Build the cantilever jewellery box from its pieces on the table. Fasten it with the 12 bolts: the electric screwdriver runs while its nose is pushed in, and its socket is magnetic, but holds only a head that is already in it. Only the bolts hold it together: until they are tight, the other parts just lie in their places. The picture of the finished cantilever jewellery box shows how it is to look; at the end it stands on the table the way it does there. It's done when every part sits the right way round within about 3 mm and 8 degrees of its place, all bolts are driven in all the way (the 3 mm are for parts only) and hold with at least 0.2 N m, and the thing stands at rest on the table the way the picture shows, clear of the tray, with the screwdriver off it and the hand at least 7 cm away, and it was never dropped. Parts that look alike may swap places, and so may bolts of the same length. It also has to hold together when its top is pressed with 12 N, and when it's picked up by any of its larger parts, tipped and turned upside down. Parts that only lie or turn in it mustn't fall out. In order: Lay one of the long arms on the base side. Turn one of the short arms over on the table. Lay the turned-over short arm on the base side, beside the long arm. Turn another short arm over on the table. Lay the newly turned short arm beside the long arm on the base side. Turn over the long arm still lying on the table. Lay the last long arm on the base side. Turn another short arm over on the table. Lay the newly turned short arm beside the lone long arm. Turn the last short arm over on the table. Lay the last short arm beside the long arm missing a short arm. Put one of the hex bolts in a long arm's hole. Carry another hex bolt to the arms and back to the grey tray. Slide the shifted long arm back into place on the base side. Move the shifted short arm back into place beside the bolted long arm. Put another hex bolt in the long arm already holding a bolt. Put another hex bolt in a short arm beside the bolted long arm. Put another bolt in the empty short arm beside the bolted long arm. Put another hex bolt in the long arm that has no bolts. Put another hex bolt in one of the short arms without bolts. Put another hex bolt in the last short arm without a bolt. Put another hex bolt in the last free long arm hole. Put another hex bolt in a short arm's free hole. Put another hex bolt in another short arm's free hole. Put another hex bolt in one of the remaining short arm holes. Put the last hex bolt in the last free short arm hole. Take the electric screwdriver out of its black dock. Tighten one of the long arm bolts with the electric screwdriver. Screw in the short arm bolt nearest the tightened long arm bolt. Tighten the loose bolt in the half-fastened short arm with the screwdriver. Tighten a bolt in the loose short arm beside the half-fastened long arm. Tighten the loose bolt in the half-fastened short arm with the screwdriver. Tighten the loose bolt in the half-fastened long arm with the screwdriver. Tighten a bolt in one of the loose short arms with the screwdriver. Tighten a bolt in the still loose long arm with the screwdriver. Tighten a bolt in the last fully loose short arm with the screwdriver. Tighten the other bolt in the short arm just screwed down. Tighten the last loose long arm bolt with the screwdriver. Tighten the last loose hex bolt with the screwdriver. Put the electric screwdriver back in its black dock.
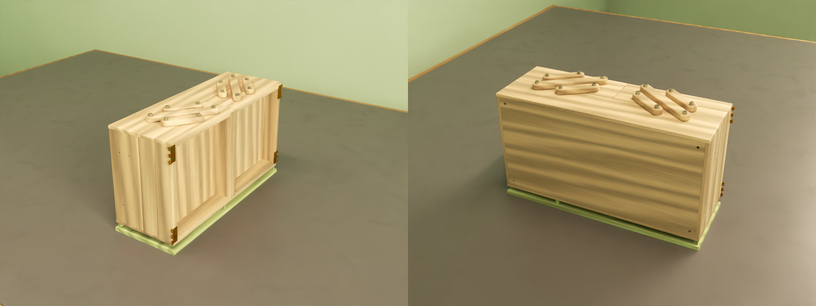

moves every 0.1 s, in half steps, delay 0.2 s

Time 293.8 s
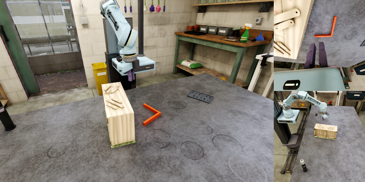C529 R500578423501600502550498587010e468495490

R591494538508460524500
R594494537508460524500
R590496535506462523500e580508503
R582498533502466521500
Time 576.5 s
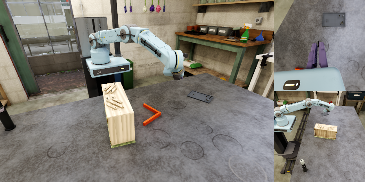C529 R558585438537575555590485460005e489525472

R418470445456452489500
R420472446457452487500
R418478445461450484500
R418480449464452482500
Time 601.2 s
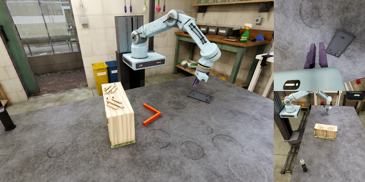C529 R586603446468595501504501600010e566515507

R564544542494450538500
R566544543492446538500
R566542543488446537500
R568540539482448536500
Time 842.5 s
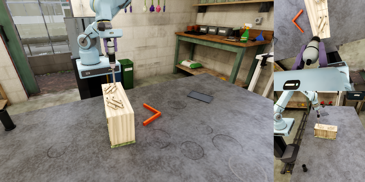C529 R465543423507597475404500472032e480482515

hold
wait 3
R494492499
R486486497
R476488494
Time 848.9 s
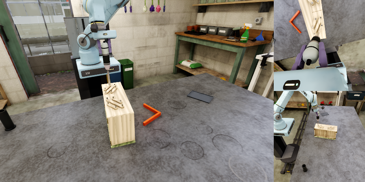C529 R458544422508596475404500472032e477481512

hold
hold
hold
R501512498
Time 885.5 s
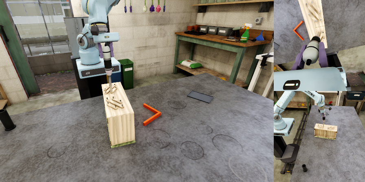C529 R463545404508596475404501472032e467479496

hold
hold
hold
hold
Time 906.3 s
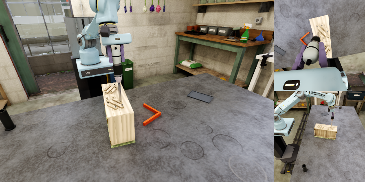C529 R477544381508596475404501472032e464494475

R503512499
hold
R501512498
hold
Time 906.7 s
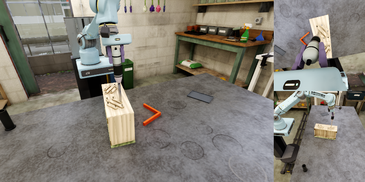C529 R477544381508596475404500472032e464494475

hold
R501512498
R501514498
hold
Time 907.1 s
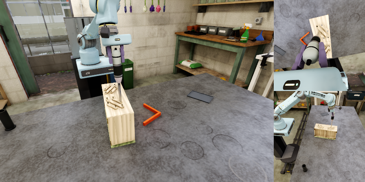C529 R477544381508596475404500471032e464494475

hold
hold
hold
hold
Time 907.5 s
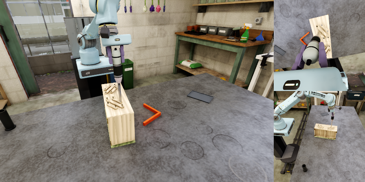C529 R477544381508596475404501471032e464494475

hold
hold
hold
R503514499
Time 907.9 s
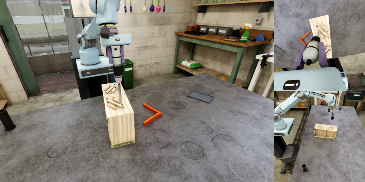C529 R477544381508596475404501471032e464494475

hold
hold
hold
hold
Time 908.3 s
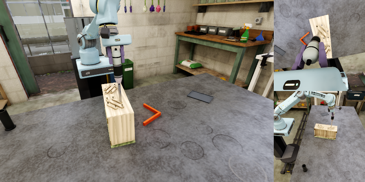C529 R477544381508596475404500471032e464494475

hold
hold
R501514498
hold
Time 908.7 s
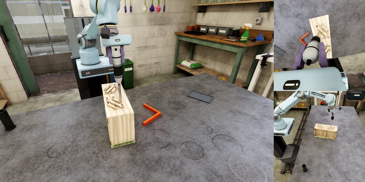C529 R477545381508596475404500471032e464494475

hold
hold
hold
hold
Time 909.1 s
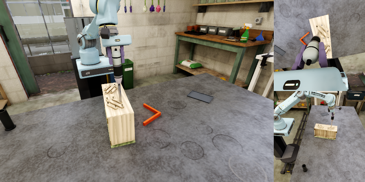C529 R477545381508596475404501471032e464494475

hold
hold
R501514498
hold
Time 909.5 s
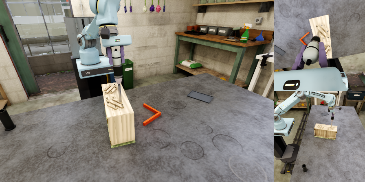C529 R477545381508596475404500471032e464494475

hold
hold
hold
hold
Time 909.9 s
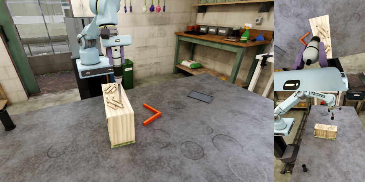C529 R477545381508596475404501471032e464494475

hold
hold
R503514499
hold
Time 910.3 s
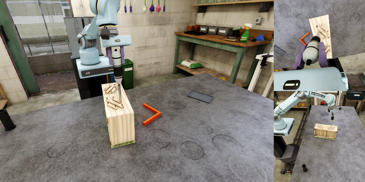C529 R477545381508596475404501471032e464494475

hold
hold
hold
hold
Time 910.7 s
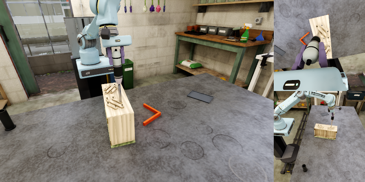C529 R477545381508596475404500471032e464494475

hold
Re478484495
hold
hold
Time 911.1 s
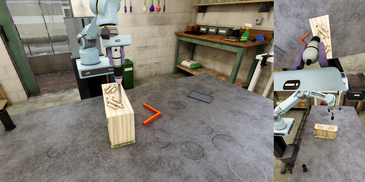C529 R477545381507596474404500472032e463493475

R501514498
hold
hold
hold
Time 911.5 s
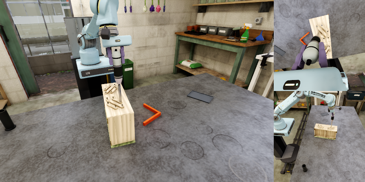C529 R477545381508596474404500471032e461492474

hold
R501510498
R501500498
R500488500
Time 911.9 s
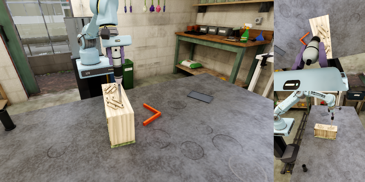C529 R477545381508596475404500471032e461492474

R500482500
R501476494
R505478478
R508492462
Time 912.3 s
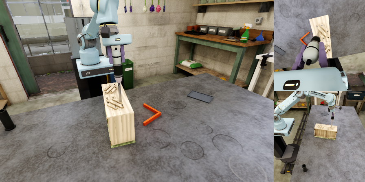C529 R477543381507597475404500472032e460492474

R510500463
R508500475
R506498485
R504500488
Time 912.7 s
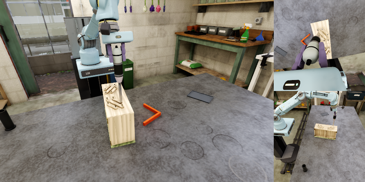C529 R479541374507597475404500472032e457500465

hold
hold
hold
hold
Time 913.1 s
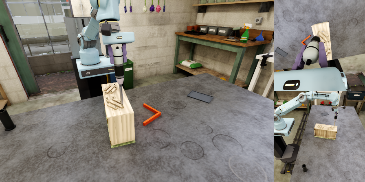C529 R480541372507597475404500472032e456502463

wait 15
R500506500
R500510500
R500508500
R499506502
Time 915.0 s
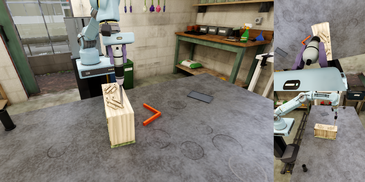C529 R480542372508597475404500472032e456502463

R500510500
R500510500
R500510500
R500512500
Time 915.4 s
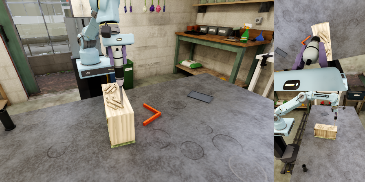C529 R479543372508596475404500472032e457501464

hold
hold
R502512501
hold
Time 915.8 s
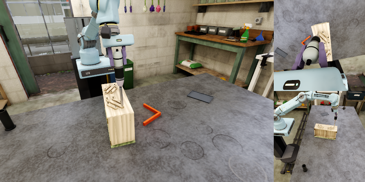C529 R479543372508596474404501472032e457501464

R501512498
R501512498
R500512500
R502512501
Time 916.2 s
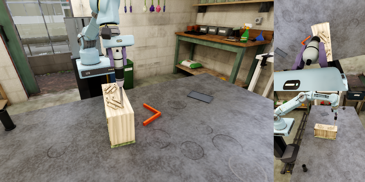C529 R479544372508596475404501472032e457501464

R503512499
R501514498
hold
hold
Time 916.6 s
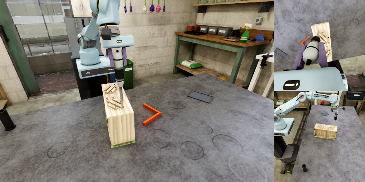C529 R479544372508596474404501472032e457501464

R503514499
hold
hold
hold
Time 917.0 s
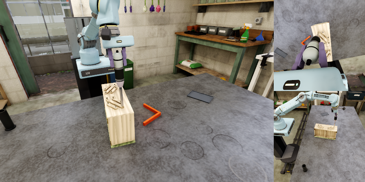C529 R479544372508596474404500472032e457501464

R500516500
hold
R503514499
hold
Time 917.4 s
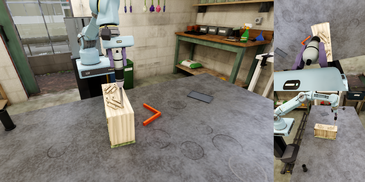C529 R479544372508596474404501472032e457501465

R501514498
hold
R501516498
hold
